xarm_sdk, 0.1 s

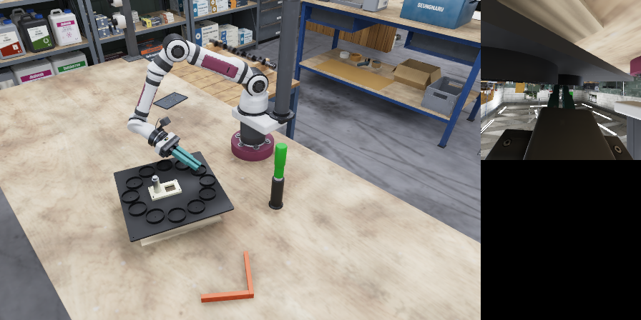R 308 50 106, -32 86 -40, -94 -33 3, 6. Camera 798 796 810, -54 -58 -61, -74 67 1
arm.set_servo_cartesian([307.6, 49.8, 106.2, 175.7, 66.6, -74.5])
arm.set_gripper_position(64)

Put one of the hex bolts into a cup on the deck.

arm.set_servo_cartesian([307.7, 49.8, 106.1, 173.2, 67.2, -76.7])
arm.set_gripper_position(41)
